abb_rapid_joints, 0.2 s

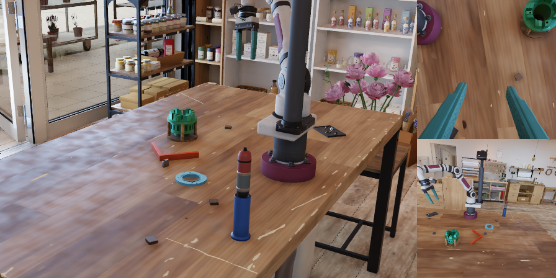R joints 45 32 66 -37 123 18, 296 -266 286, -14 27 -95, 95 -24 -21, 57. Camera -580 1514 665, 47 -82 -33, -86 -51 3
MoveAbsJ [45.1,32.3,65.8,-37.5,122.6,18.1], vmax, fine, tool0;
g_MoveTo 57.0;

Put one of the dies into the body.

MoveAbsJ [45.2,35.7,64.9,-35.6,121.1,34.7], vmax, fine, tool0;
g_MoveTo 55.5;
